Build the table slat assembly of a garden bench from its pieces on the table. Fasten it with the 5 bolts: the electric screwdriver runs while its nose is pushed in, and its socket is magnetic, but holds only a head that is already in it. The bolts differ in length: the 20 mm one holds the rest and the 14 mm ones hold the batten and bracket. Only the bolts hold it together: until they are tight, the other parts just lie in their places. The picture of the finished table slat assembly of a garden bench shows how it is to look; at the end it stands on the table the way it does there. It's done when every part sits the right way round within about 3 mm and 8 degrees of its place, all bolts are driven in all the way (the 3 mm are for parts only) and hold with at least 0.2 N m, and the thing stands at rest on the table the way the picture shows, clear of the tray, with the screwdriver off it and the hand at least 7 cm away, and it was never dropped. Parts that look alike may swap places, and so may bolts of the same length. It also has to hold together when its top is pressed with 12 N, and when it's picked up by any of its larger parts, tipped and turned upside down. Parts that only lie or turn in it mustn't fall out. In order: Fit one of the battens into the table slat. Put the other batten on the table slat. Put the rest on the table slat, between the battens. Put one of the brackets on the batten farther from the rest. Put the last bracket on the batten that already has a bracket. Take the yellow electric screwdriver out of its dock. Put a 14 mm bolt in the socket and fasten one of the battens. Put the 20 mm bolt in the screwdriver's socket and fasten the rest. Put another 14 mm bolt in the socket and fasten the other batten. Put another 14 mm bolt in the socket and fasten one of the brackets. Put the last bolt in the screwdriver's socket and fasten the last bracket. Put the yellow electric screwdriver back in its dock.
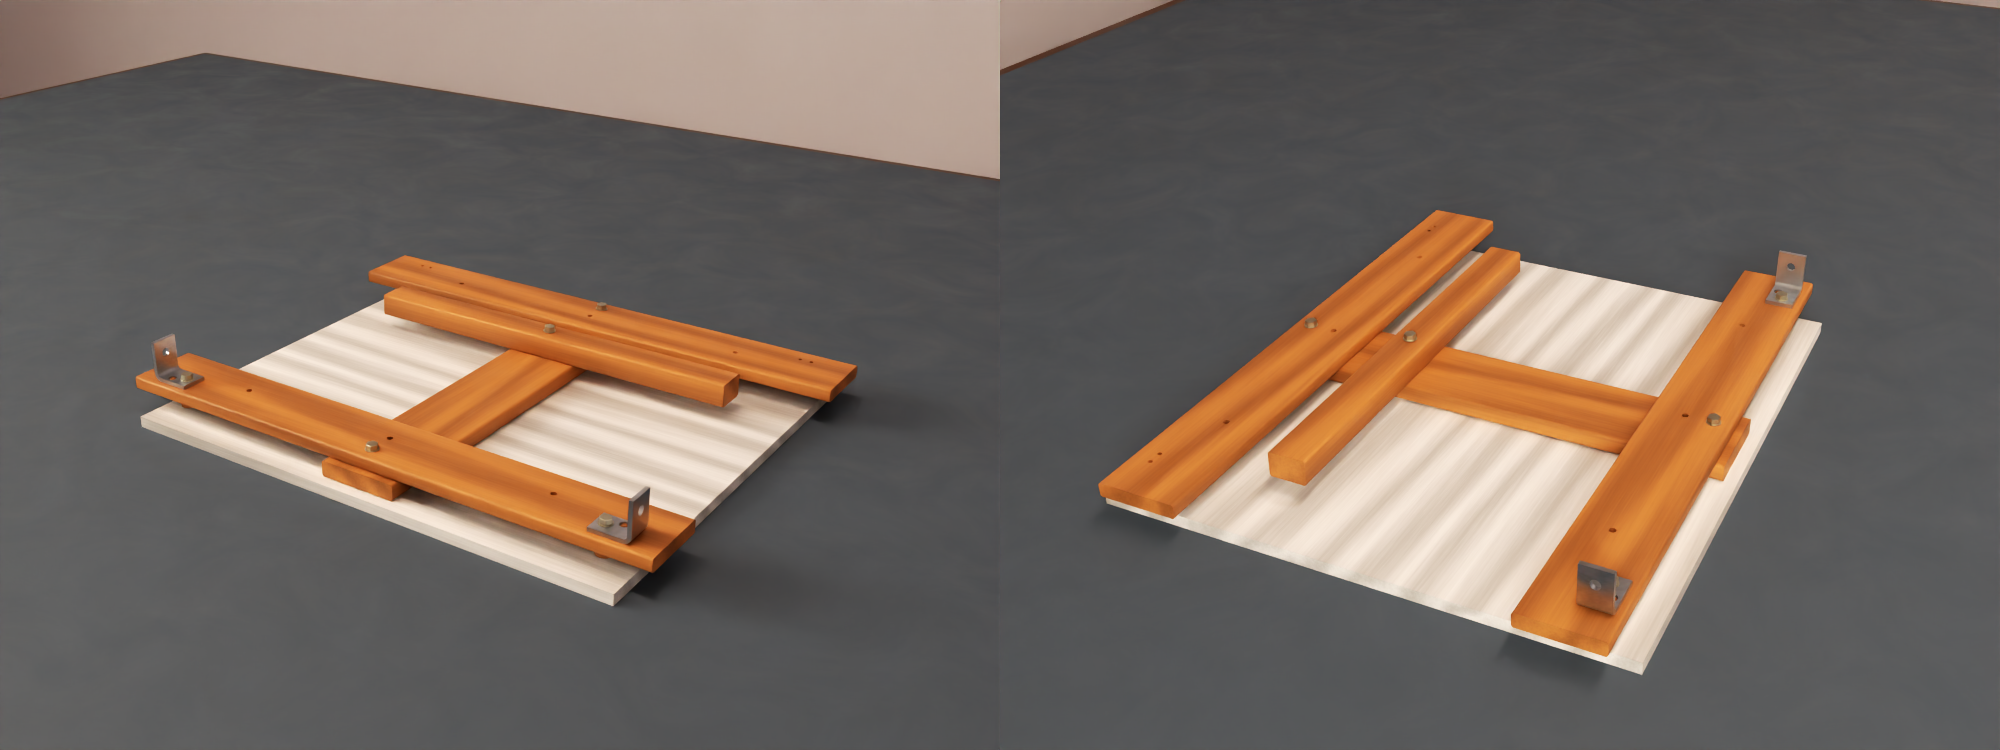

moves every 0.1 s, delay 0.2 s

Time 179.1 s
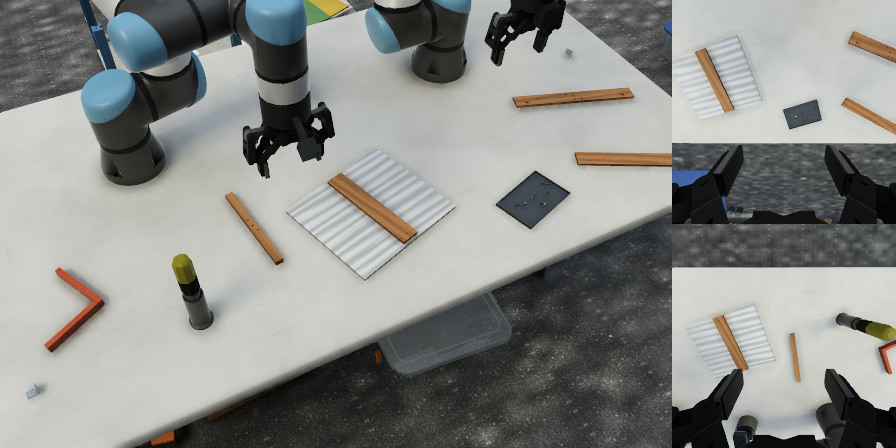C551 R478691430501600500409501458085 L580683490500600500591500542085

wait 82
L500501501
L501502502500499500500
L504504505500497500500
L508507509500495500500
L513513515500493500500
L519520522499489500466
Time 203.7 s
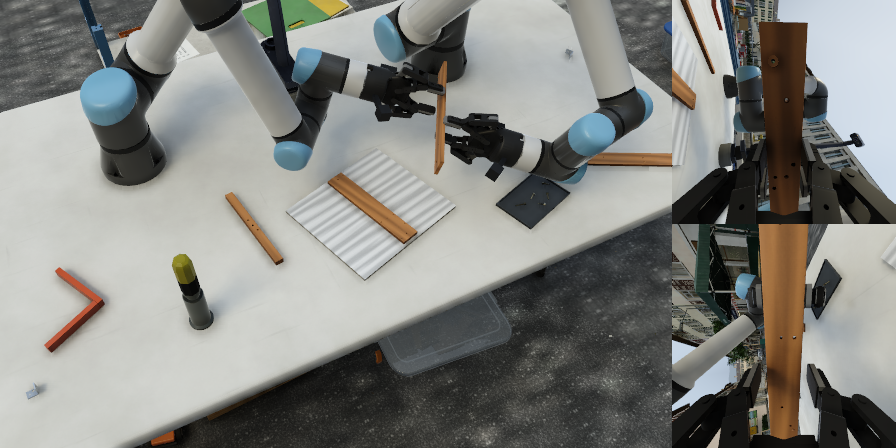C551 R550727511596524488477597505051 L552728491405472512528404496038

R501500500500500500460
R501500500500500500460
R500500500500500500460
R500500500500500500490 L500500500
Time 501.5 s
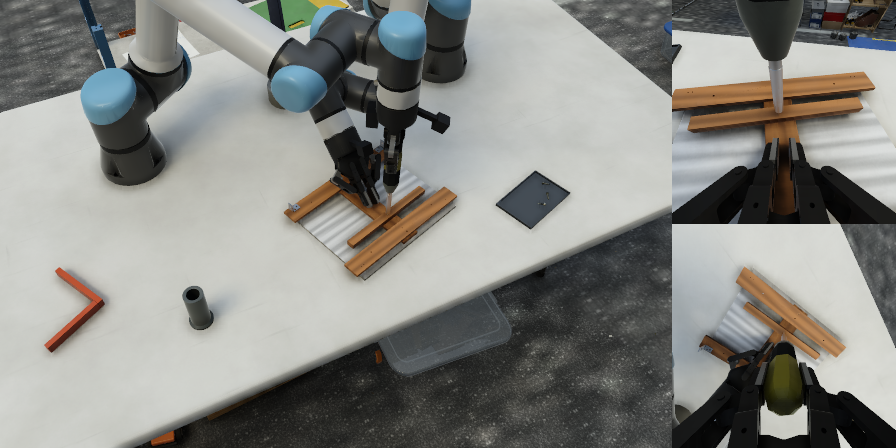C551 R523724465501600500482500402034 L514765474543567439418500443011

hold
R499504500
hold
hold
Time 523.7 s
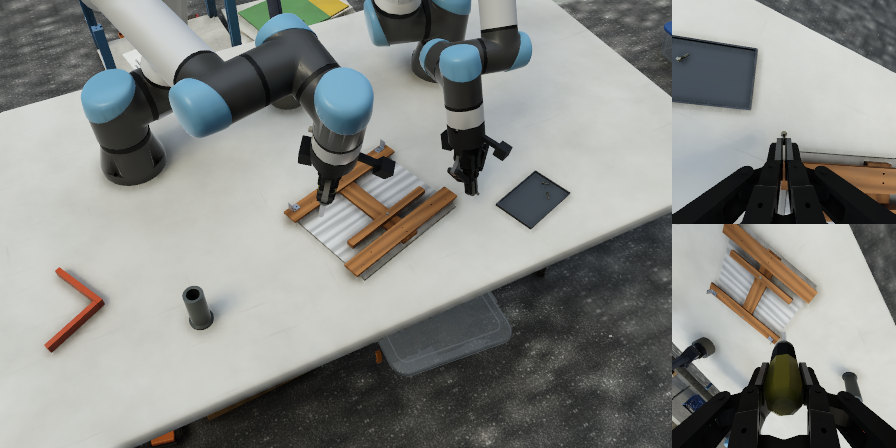C551 R498705433490592538480535409034 L563757475520592468431490429002

R535510511509500502500 L454500497491513492500
R524511511507500501500 L454499496491513492500
R513510509 L455499496491513493500
R505508506 L456498496491512493500
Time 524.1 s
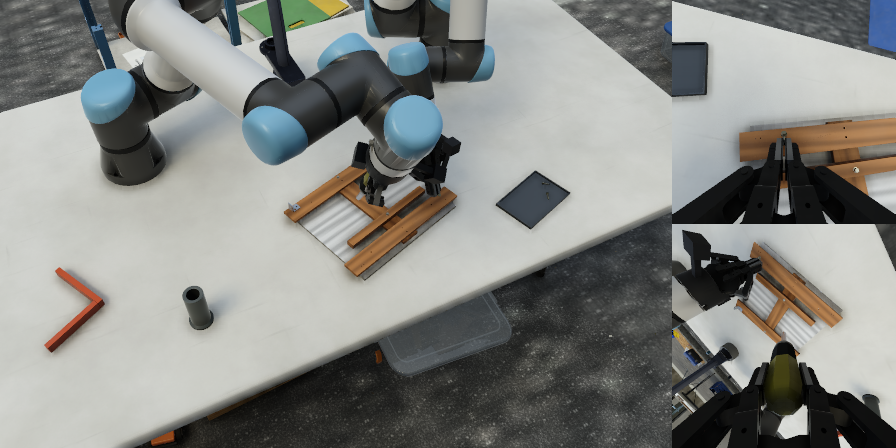C551 R515709439487586550478547414034 L543756473523585452417491445002

R501504503 L455496495491512492500
R499502502501500500500 L454494494491513492500
L459493493492512493500
L467493492494509495500
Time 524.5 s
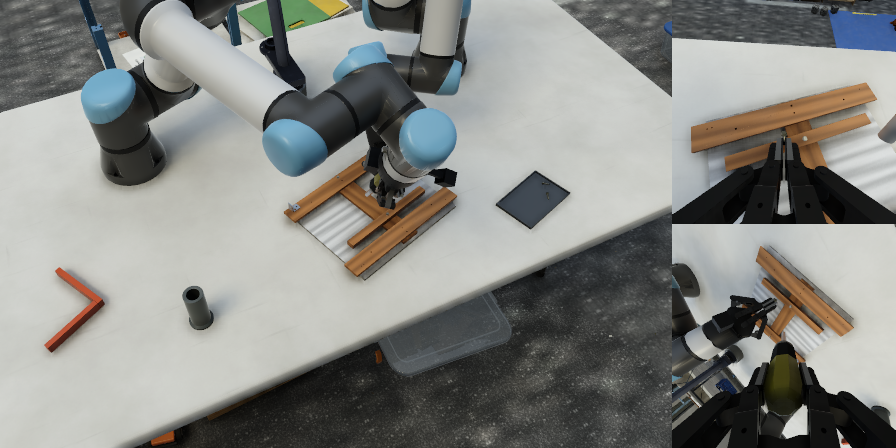C551 R517712441487584552478549415034 L523755472523574437408496462002

R500499499 L477492491496506496500
L487492493497504498500
L495495495
L500497497499501500500
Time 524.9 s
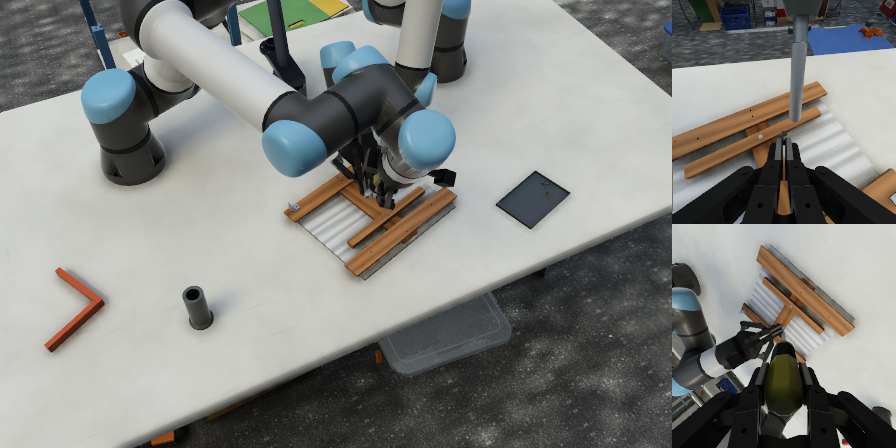C551 R517712441487584552478549416034 L510751469520567429404501473002

hold
L500499500
L500499500
hold
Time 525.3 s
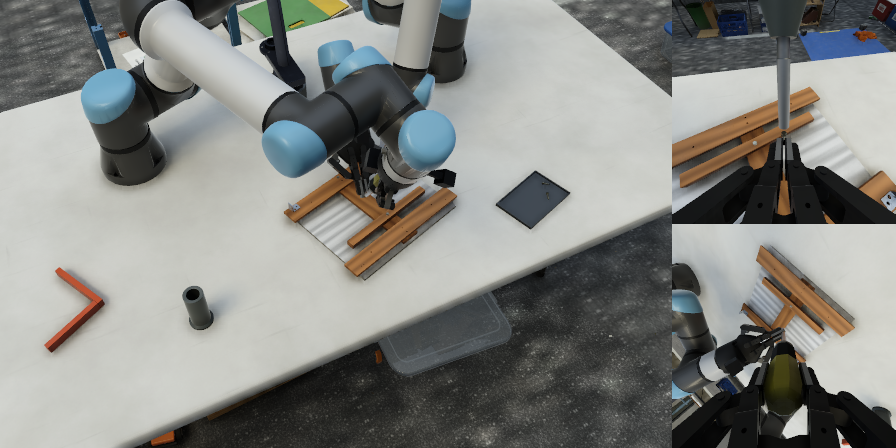C551 R517712441487584552478549416034 L510750468519567428403500475002

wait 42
L500499500
L500497500
L501497499
L501497498
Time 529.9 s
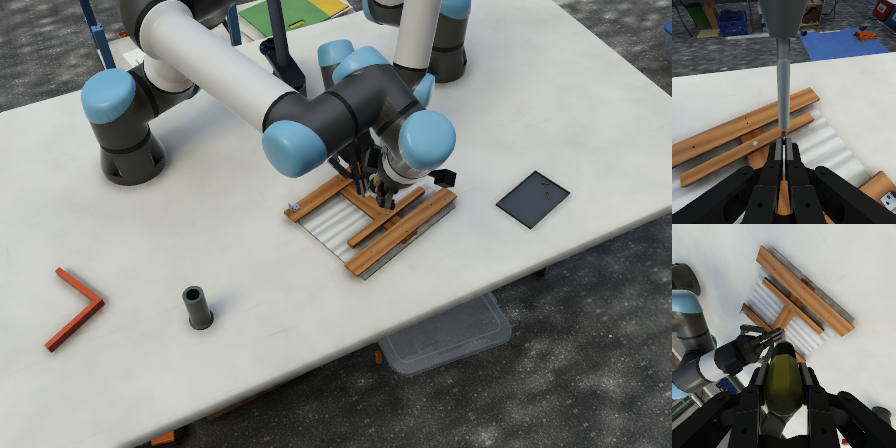C551 R517712441487584552478549416034 L510750468519567428403500474002

hold
L500498499
L500498499
L500498499
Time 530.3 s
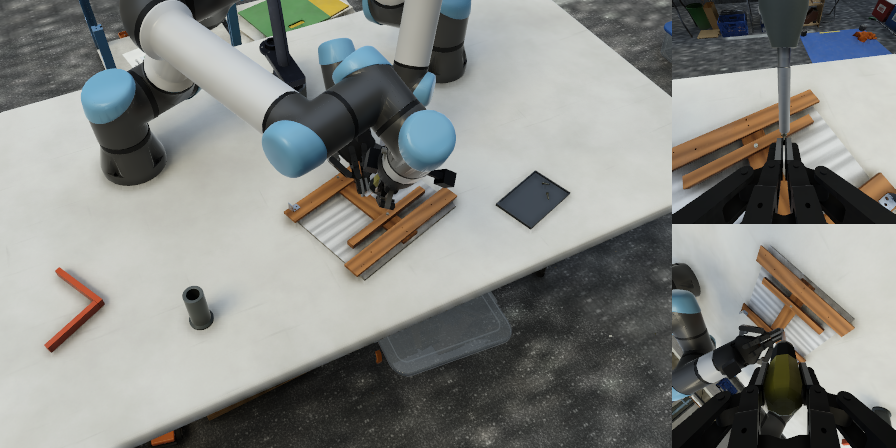C551 R517712441487584552478549416034 L510748467519567428403500474002

L500498499
R500499500500503502500
R500500501499507505500
R500500501498510506500
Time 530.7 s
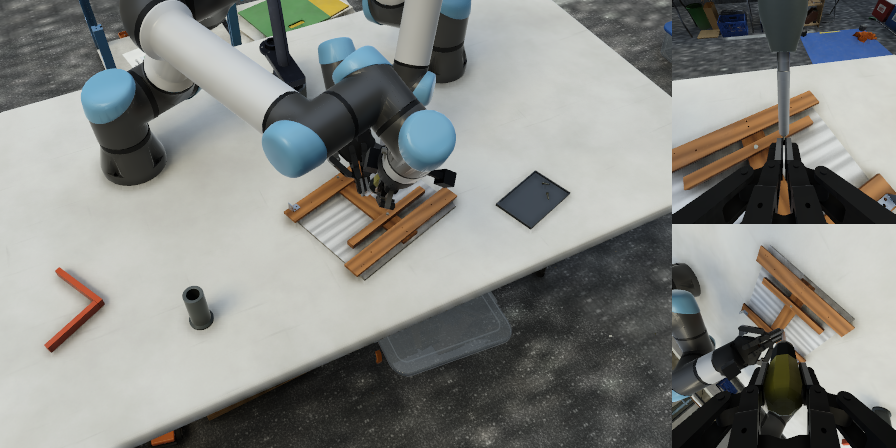C551 R517712441487584552478549416034 L510748467519567428403500474002

R500500501498510507500
R500500500499510507500
R500500500499510506500
R499500500499507504500
